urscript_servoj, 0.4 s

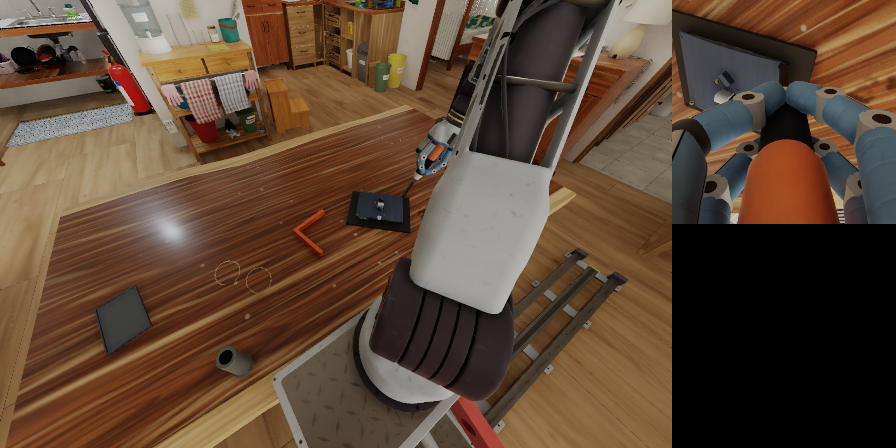R joints 59 42 90 18 64 54, 635 -442 910, 10 35 -93, -52 -78 -35, 0, tips 19 -6 145, 18 9 146, -18 8 146, -18 -6 147. Torso joints 392. Base. Head -34 50. Camera 282 147 1359, 53 -36 -77, -56 -83 0
servoj([1.0265, 0.7273, 1.5634, 0.3059, 1.1250, 0.9415])
rq_move(255)
set_thumb([0.019, -0.006, 0.145])
set_index([0.018, 0.009, 0.146])
set_middle([-0.018, 0.008, 0.146])
set_ring([-0.018, -0.006, 0.147])
set_torso([0.392])
set_base([0.000, 0.000, 0.0000])
set_head([-0.5948, 0.8728])

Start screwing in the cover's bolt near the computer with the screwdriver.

servoj([0.9968, 0.6824, 1.6278, 0.2729, 1.0474, 0.9790])
set_thumb([0.018, 0.003, 0.141])
set_index([0.018, -0.009, 0.137])
set_middle([-0.018, -0.009, 0.138])
set_ring([-0.018, 0.013, 0.137])
